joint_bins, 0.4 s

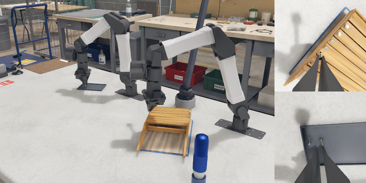R joints -68 5 122 51 90 -103, 133 -589 26, 2 -4 -100, -58 81 -4, 10. L joints 46 19 89 70 90 100, 289 -2 93, 3 -3 -100, -80 60 -4, 6. Camera 1151 657 618, -71 -59 -38, -64 77 -2

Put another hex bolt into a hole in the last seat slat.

126 130 128 128 128 127 33 129 128 128 128 128 133 7
